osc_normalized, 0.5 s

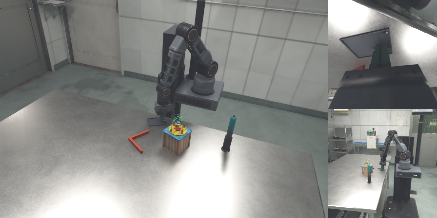R -117 -301 31, 3 -6 -100, 86 50 -1, 2. Base. Camera 270 -1441 872, -27 80 -54, 94 35 5

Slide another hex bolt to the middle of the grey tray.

[-0.085, -0.078, 0.000, -0.001, -0.004, -0.369, 0.99, 0.000, 0.000, 0.000]
